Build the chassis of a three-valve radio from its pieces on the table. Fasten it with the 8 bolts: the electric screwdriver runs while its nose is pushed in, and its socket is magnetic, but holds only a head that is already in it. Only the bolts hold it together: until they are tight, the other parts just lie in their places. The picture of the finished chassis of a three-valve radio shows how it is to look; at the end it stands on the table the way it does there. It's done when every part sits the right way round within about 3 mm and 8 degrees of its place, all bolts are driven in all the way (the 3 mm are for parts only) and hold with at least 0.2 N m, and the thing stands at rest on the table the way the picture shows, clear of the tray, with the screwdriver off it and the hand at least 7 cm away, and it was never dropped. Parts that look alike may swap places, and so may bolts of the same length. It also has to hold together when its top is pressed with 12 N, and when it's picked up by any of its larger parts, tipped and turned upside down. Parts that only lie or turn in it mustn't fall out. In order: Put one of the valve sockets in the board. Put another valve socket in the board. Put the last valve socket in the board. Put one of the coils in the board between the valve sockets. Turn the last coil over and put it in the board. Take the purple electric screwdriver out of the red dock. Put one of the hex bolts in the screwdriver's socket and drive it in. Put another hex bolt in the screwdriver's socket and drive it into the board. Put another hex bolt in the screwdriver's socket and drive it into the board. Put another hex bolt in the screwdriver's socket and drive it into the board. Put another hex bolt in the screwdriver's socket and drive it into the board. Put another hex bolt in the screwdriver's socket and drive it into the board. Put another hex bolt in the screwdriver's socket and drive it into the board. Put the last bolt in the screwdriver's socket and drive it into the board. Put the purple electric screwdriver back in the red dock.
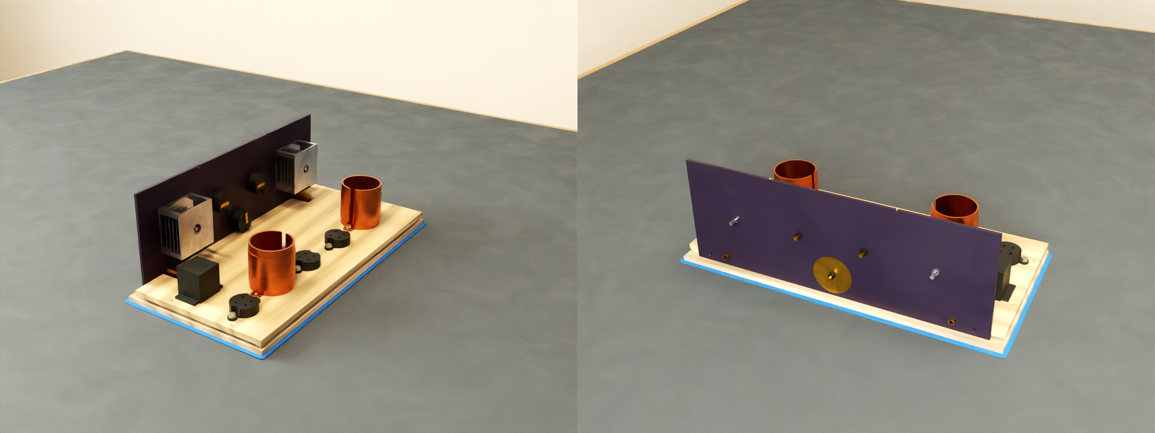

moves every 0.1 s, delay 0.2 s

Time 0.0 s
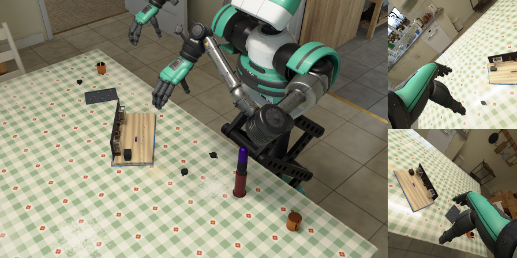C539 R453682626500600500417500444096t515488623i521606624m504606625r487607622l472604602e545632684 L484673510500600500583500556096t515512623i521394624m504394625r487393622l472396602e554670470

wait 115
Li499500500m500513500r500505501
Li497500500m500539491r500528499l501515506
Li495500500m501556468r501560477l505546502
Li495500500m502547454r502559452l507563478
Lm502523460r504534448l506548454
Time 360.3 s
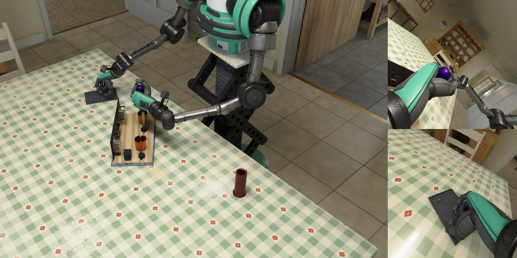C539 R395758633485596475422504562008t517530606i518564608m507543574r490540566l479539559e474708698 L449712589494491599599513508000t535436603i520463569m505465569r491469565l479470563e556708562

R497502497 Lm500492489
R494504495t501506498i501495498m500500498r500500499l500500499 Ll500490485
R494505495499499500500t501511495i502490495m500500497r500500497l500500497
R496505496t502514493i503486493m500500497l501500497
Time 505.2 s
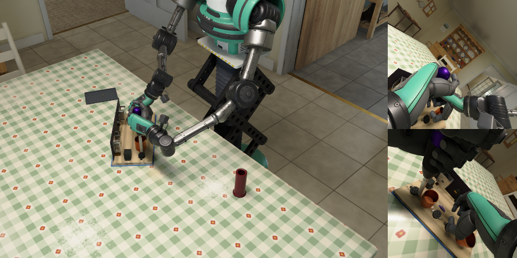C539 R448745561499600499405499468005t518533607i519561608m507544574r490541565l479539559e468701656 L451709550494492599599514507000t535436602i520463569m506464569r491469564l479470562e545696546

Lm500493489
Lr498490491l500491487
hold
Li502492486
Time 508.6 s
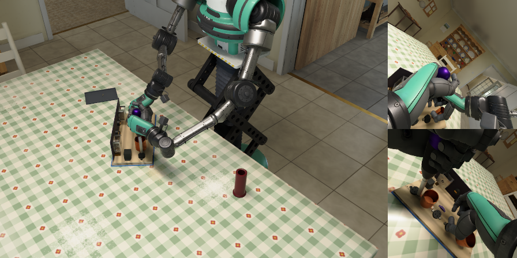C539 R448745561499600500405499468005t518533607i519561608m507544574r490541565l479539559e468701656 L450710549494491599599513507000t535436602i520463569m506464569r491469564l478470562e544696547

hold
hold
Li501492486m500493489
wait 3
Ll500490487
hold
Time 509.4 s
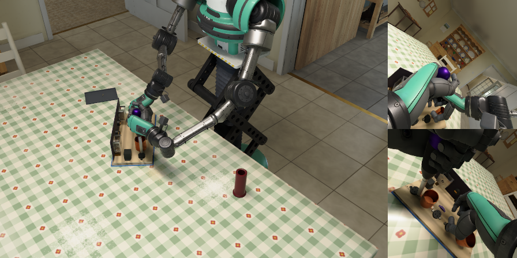C539 R448745561499600500405499468005t518533607i519561608m507544574r490541565l479539559e468701656 L450710549494491599599513507000t535436602i520463569m505464569r491469564l478470562e544696547

Lr499489492
Li502492486
hold
hold
Lm501493489r499490491
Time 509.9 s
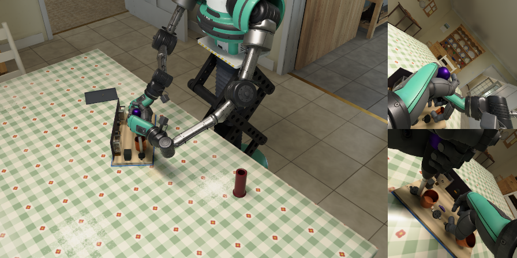C539 R448745561499600500405499468005t518533607i519561608m507544574r490541565l479539559e468701656 L450710549494491599599513507000t535436603i520463569m505464569r491468565l478470562e544696547

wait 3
Lm500493489
hold
hold
Li501492487
Lr499490491
R500498501
R497491505500499500500 L501501501l500491487
R494482510500498500500 L501503502
R489471516500497500500 L501504502
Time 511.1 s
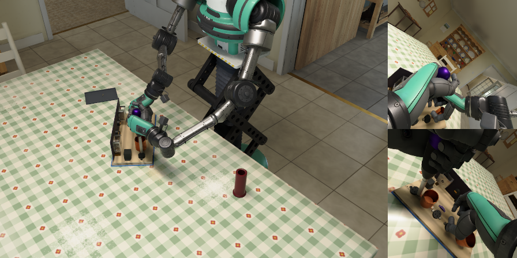C539 R448744561499600500405499467005t518533607i519561608m507544574r490541565l479539559e467701656 L450710549494491599599513507000t535436602i520463569m506464569r491468564l478470562e544696547

R486465521500495500500 L500505501500501500500
R481467528500494500500 L500505500501501500500m499493489
R477475534500493500500 L500505500501500500500
R474486538501491500500e481495542
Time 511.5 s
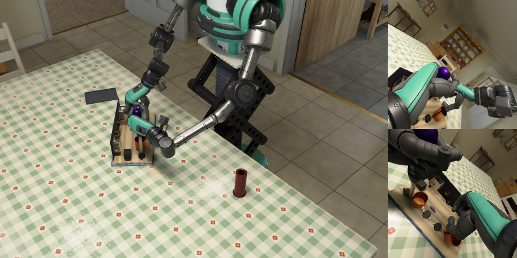C539 R443732569499600499407499462005t518533607i519561608m507544574r490541565l479539559e461700665 L450711549494492599599514507000t535436602i520463569m506464569r491468564l479470562e543696547

R473495541501491499500 Li500492486
R472500543501491499500 L500504500
R471501543500491500500 Lm500493489r498490491
R472500543500490500500e491484551
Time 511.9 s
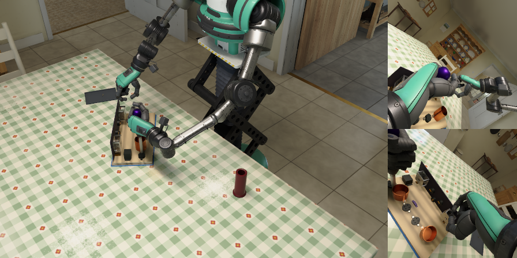C539 R432727585500600499413499451005t518533607i519561608m507544574r490541565l479539559e455698684 L450711549494492599599513507000t535436602i520463569m505464569r491468564l479470562e543696547

R472499543500490500500 Li501492486
R471499543500491499500
R471501543500491499500
R471500542500491500500 Lr499490490
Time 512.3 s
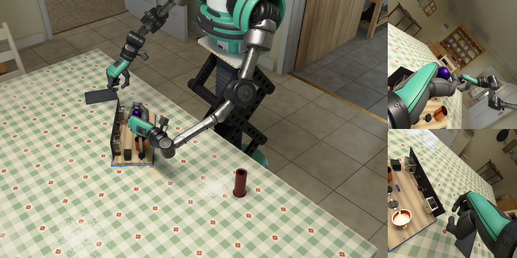C539 R420727603499600499421499439005t518533607i519561608m507544574r490541565l479539559e452690705 L450712549494492599599513507000t535436602i520462569m505464569r491468564l478470562e543696547

R472500542500491500500 L500504500
R472502542500491500500
R472508541500491500500
R476520535500492500500
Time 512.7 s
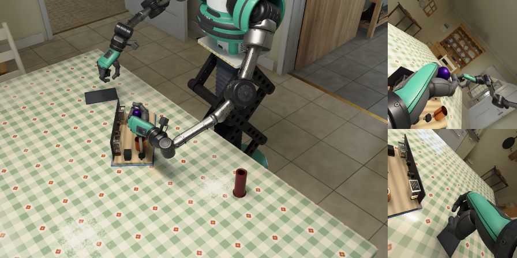C539 R407727623499600499431499428005t518533607i519561608m507544574r490541565l479539559e452679722 L450712549494492599599513507000t535436602i520463569m505464569r491469564l478470562e543696547

R480531529500494499500
R484539523501495499500
R486540519501496500500
R490533514500497500500 L501504500
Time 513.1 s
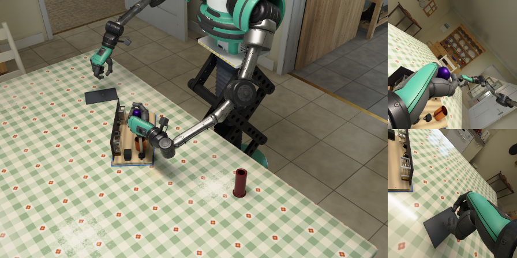C539 R398736635500600500437500422005t518533607i519561608m507544574r490541565l479539559e453674728 L450712549494492599599513507000t535436602i520463569m505464569r491469564l478470562e543696547

R493523510500498500500
R497512505500499501500 Lm501493489r498490491
Li502492486
L500504500
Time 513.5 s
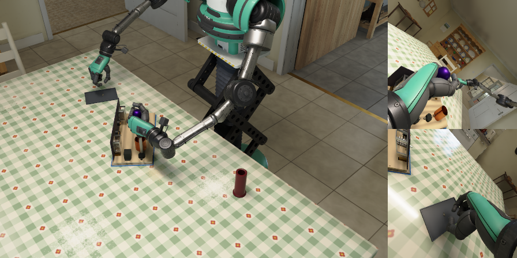C539 R394749641500600500441500419005t518533607i519561608m507544574r490541565l479539559e454676727 L450712549494492599599513507000t535436602i520463569m505464569r491469564l478470562e543696547

hold
hold
Li501492486r499490491
Lm500493488
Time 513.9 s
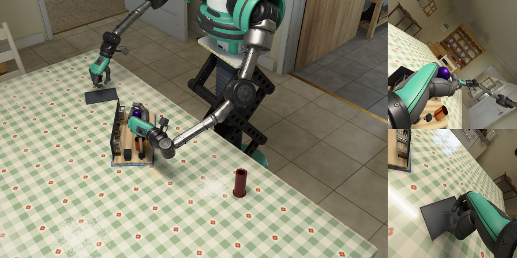C539 R395749641499600500441500419005t518533607i519561608m507544574r490541565l479539559e454676727 L450712549494492599599513507000t535436602i520463569m506464569r491469564l479470562e543696547

hold
Lm499493488
hold
hold
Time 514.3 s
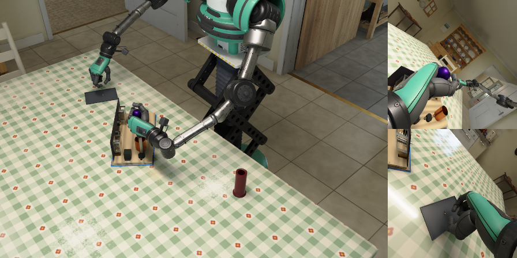C539 R395749641499600500441500419005t518533607i519561608m507544574r490541565l479539559e454676727 L450712549493492599599513508000t535436602i520463569m506464569r491468564l479470562e543696547

hold
hold
hold
L500500499
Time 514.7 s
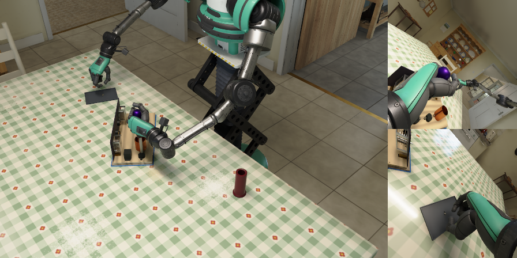C539 R395749641499600500441500419005t518533607i519561608m507544574r490541565l479539559e454676727 L450712549494492599599513507000t535436602i520463569m505464569r491468564l479470562e543696547

L500497499499501501500
hold
L500499499500500501500i500492486
hold
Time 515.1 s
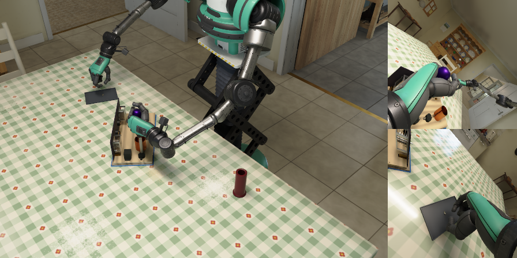C539 R395749641499600500441500419005t518533607i519561608m507544574r490541565l479539559e454676727 L450712550494492600599513507000t535436602i520463569m505464569r491468564l478470562e543696547

hold
L500500500i501492486
Rt500502498i499497502
Rt500507491i498496510 Lm500493489
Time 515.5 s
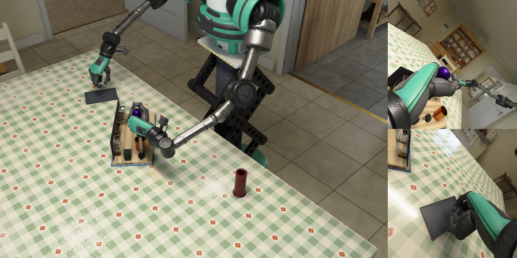C539 R394749641499600500441500419005t518533607i519561608m507544574r490541565l479539559e454676727 L450711549494492599599513507000t535436602i520463569m505464569r491468564l478470562e543696547

Rt502509486i498493515
Rt503509481i500489512l499500500
Rt503505485i500491505
Rt501503490
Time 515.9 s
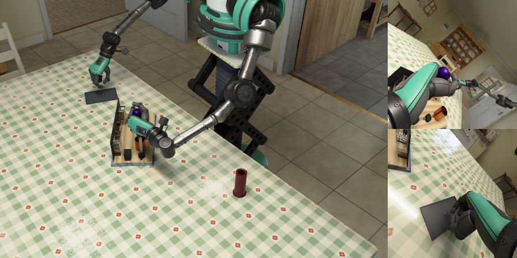C539 R394749641499600500441500419000t519540596i516557622m507544574r490541565l479539559e454676727 L450712549494492599599513507000t535436602i520463569m505464569r491468564l478470562e543696547

Rt500501494i501496499
Rt500501496i501496499 Lm501493488
Rt500500497i501496499
R500503500
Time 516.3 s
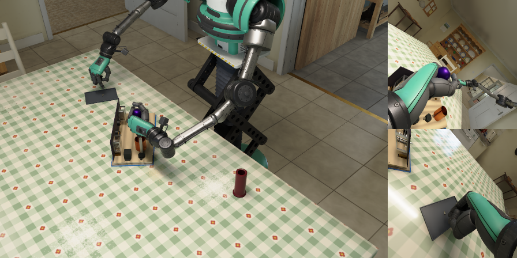C539 R395749641499600500441500419000t521544582i518548624m507544574r490541565l478539559e454676727 L450712549494492599599513507000t535436602i520463569m505464569r491468564l478470562e543696547

R500509500i499500500
R500514500i499501501
R499515500
R499513500i500501500 Lm500493489
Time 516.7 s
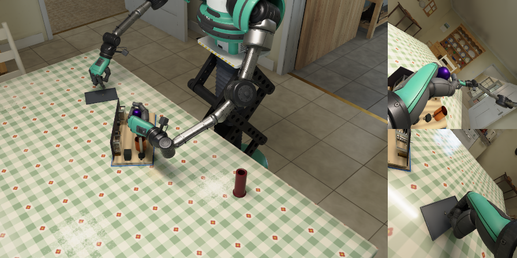C539 R395751641500600500441500419000t521544580i517546624m507544574r490541565l478539559e455678726 L450712549494492599599513507000t535436602i520463569m506464569r491468564l478470562e543696547

R500510500
R500506499
R499502497
R498500496i500502501 Li502492486
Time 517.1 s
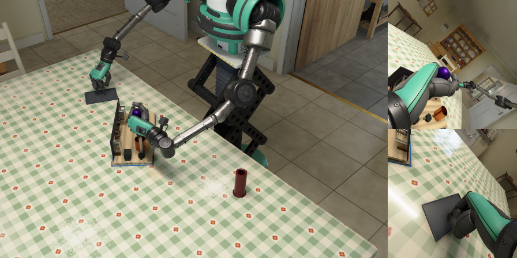C539 R394757641500600500441500419000t521544580i518546624m507544574r490541565l478539559e455680725 L450712549494492599599513507000t535436602i520463569m506464569r491468564l478470562e543696547

R497500496
R497500495 Lm499493489
R497500494 Li501492486
R497500493
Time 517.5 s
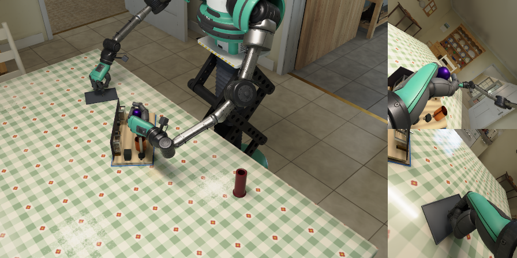C539 R393757639499600500441500419000t521544580i518547624m507544574r490541565l478539559e455681723 L450712549494492599599513507000t535436602i520463569m506464569r491468564l478470562e543696547

R497500493
R497495495
R499489497
R499480499
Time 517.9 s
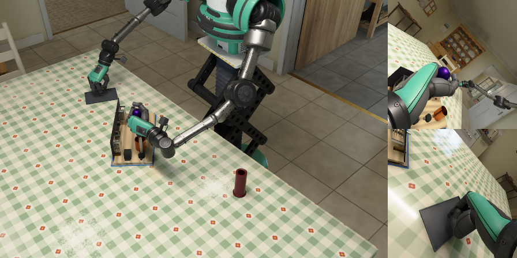C539 R392757636500600500441500419000t521544580i518547624m507544574r490541565l478539559e454683721 L450712549494492599599513507000t535436602i520463569m505464569r491468564l478470562e543696547

R500473501e495485509 Lm500493489
R500472501
R500478500
R500487499
